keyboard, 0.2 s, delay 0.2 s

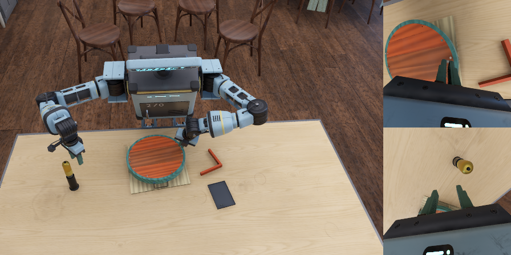R -492 1248 1008, 0 100 1, -77 -1 64, 44. L -17 1362 1207, -27 92 29, 93 32 -17, 6. Base. Camera 1495, 2 71 70, 100 -3 0

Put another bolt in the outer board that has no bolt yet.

L> a26 f3 w23 i4 q4 l6 x6
